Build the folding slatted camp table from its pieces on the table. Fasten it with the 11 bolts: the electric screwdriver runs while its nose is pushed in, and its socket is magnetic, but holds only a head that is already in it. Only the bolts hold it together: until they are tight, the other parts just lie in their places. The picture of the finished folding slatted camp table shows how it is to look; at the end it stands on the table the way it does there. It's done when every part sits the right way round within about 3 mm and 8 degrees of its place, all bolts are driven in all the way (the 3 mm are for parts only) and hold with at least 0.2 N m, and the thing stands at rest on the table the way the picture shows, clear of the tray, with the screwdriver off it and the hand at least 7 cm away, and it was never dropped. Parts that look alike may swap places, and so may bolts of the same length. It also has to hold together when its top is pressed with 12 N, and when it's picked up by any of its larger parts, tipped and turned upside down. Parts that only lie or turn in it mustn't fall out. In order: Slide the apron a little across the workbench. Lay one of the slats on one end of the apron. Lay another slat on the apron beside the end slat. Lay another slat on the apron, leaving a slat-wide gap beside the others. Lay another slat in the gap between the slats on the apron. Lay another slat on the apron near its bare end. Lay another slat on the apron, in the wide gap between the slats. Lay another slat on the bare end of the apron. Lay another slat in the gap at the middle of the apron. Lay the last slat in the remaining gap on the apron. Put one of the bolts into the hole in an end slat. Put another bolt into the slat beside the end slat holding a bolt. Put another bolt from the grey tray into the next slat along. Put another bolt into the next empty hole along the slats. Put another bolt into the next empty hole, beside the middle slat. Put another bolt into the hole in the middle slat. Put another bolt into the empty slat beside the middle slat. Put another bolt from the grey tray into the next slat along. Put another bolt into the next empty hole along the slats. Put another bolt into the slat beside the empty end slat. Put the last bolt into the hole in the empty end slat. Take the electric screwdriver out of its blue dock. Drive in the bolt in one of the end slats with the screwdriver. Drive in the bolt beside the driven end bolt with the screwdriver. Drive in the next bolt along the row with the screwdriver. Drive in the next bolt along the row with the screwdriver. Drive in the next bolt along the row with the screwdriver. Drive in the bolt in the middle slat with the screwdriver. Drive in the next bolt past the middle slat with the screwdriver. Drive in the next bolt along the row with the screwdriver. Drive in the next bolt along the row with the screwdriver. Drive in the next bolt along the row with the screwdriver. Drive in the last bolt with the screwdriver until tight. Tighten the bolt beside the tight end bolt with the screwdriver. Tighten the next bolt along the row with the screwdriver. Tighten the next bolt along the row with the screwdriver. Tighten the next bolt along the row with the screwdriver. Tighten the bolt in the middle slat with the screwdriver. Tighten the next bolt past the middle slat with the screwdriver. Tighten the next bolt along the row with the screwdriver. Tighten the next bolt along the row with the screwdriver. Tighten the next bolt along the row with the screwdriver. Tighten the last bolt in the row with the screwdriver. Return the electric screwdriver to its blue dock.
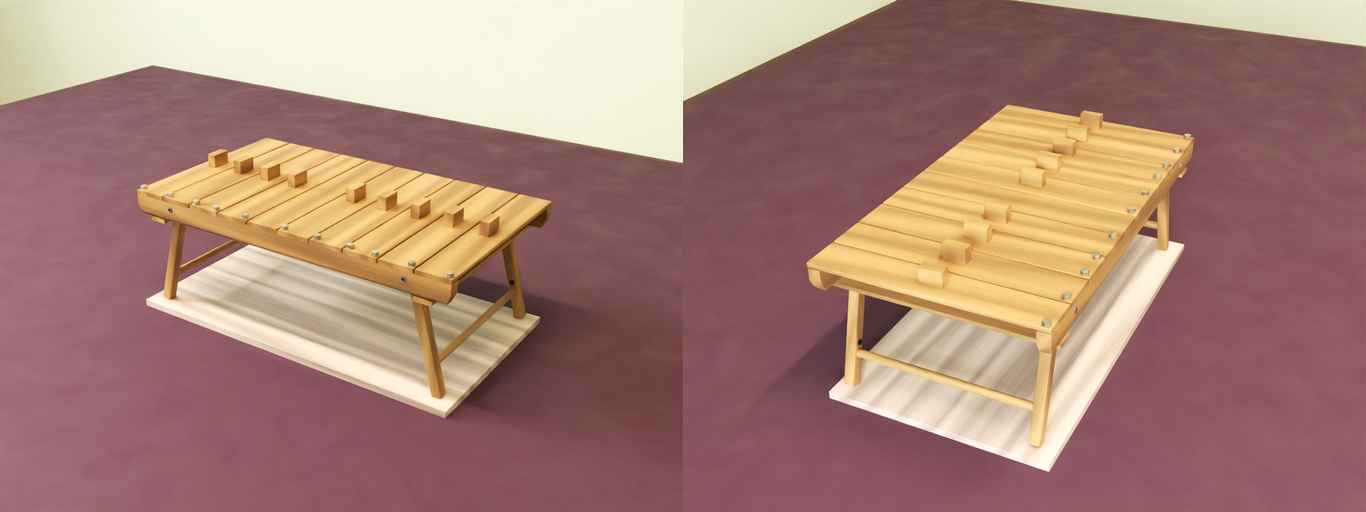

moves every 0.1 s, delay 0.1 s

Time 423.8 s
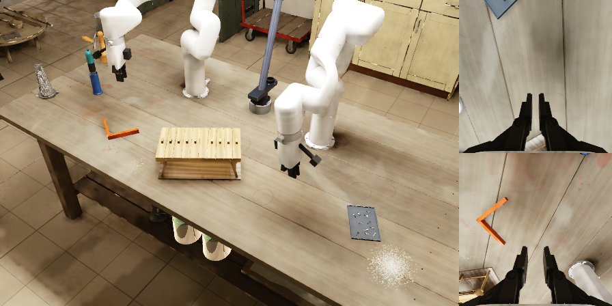C541 R386735652500600500519500598025e474642704 L562749513522597496438510422010e600641594

L545518478493486486500
L546518478492487486500
L546517477491488486500
L545517478491489486500
L545518478490489486500
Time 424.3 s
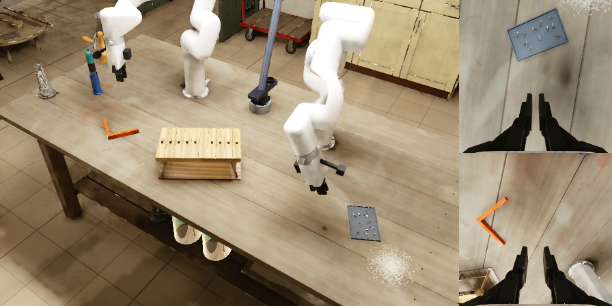C541 R386735652500600500519500598025e474642704 L585758502546588492461512409010e588643586

L546517478490489486500e469511478
L546517478490490486500
L539517480491493488500
L534517484492494490500
L525517488494496493500
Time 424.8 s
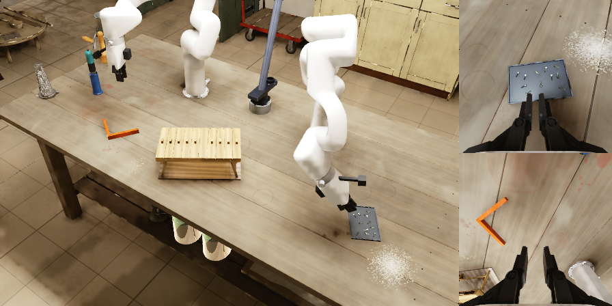C541 R386735652500600500519500598025e474642704 L608767492567574489479504402010e573650573

L513514492496498496500
L506511496
L501507498
L499504499
L499502500
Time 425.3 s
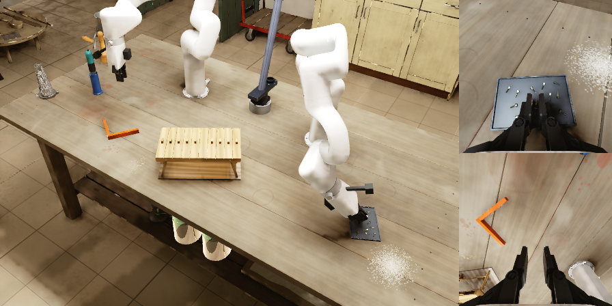C541 R386735652500600500519500598025e474642704 L614772489571570488483500402010e568655569

hold
hold
hold
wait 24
L500503500
L501506500
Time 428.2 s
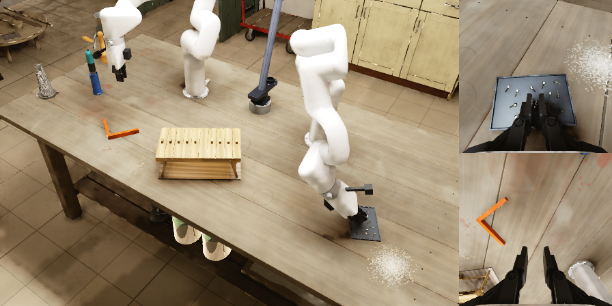C541 R386735652500600500519500598025e474642704 L613773489571570488482500402010e568655569

L501507500
L501506499
L500505499
L501504500
L500503499
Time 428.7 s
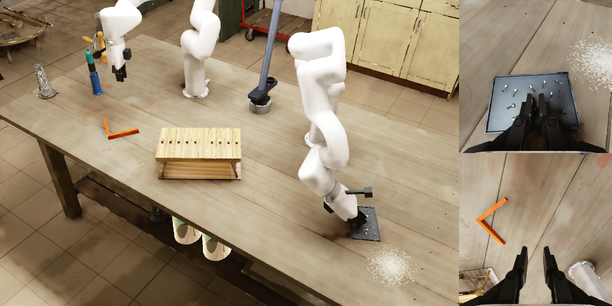C541 R386735652500600500519500598025e474642704 L614776489571570488482500402010e566657567

hold
L500502500
L500501501500500500490
hold
hold
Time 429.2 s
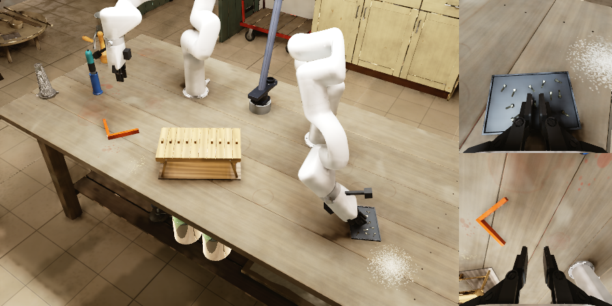C541 R386735652500600500519500598025e474642704 L614776489571570487482500402007e566657566

hold
hold
hold
hold
hold
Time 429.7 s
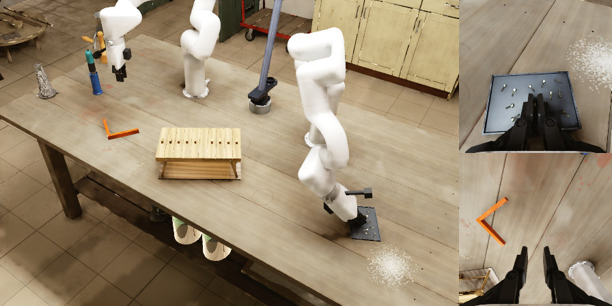C541 R386735652500600500519500598025e474642704 L614776489571570488482500402006e566657566

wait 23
L501498500
L500495501
L498489501501501500500
L493485503503504500500
L485482507506509500500
L476482513510514500500
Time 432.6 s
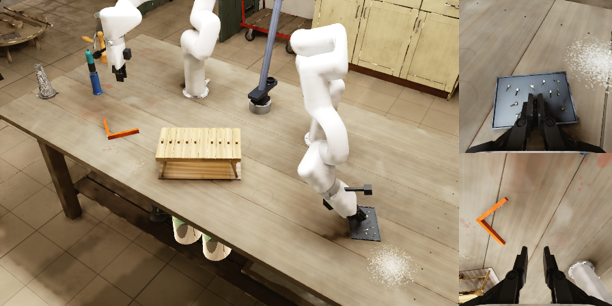C541 R386735652500600500519500598025e474642704 L611771490570570486477504403006e570653571

L465482519515519500500
L459482523518523500500
L454482526520526500500
L456483527520527499500
L453483527520528499500
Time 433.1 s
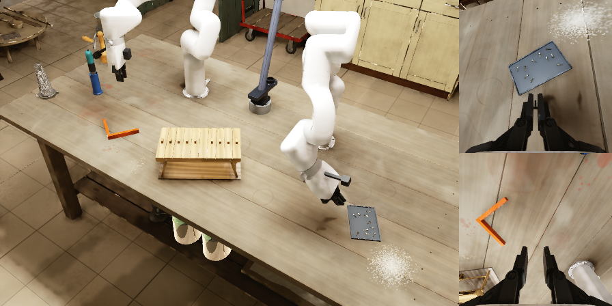C541 R386735652500600500519500598025e474642704 L591762501562576481440530426006e583644585

L454483526519528498500
L452482526519530498500
L453483526520531497500
L454483525519531497500
L452482527518532496500
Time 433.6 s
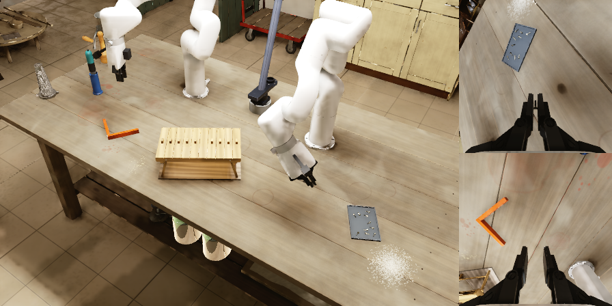C541 R386735652500600500519500598025e474642704 L567753514554581476416550479006e593641593

L453482526517532496500
L453482527517533495500
L455483526516532495500
L454483527515533495500
L453485527515534495500
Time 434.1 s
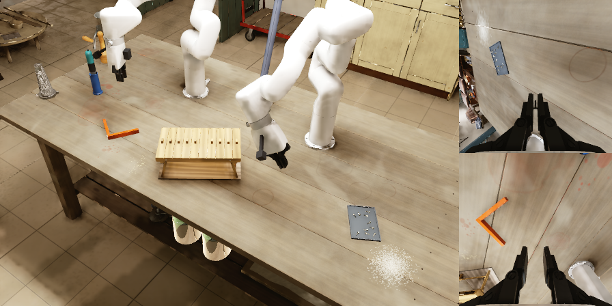C541 R386735652500600500519500598025e474642704 L543744528545584470428554543006e595641596

L454488526513533494500
L453493527512534493500
L453496527512534493500
L453499527511534493500
L452500527509533493500
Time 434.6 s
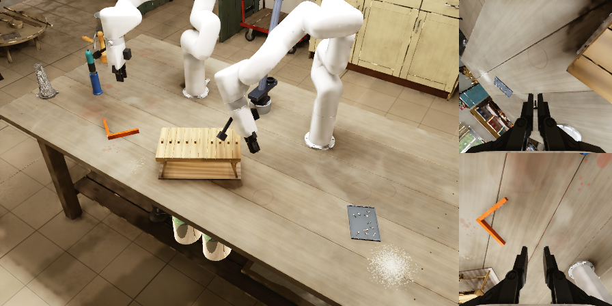C541 R386735652500600500519500598025e474642704 L519741542535587465474545585006e588641597

L452501528508533493500
L450501528508534492500
L451501527507533492500
L452502527506532492500
L452501527505531493500e474508509
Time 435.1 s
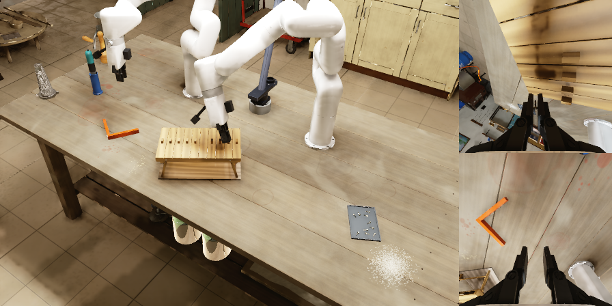C541 R386735652500600500519500598025e474642704 L494741556525587459533532589006e575644599

L453501526504530492500
L451501527502531492500
L453501527501530492500
L453501527501529492500
L452502527501529491500
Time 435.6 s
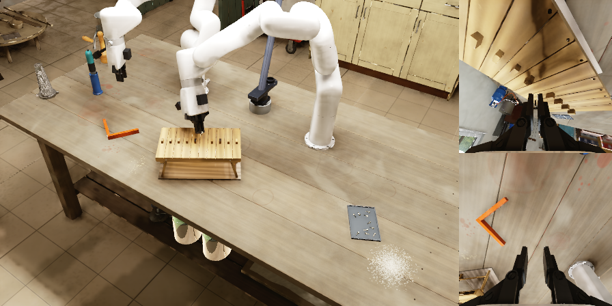C541 R386735652500600500519500598025e474642704 L469742570515587452578520559006e561650603

L453502527500528491500
L452501528499528492500
L452501528498527492500
L456503525498524492500
L463506521498520493500
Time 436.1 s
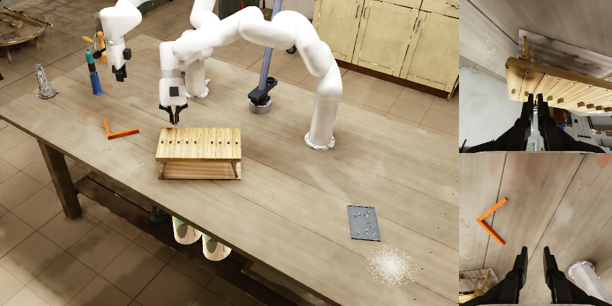C541 R386735652500600500519500598025e474642704 L445743584504584446598505516006e546661607

L471509517498516495500
L482512510499510497500
L491513505500505499500
L496510501500502500500
L499507500
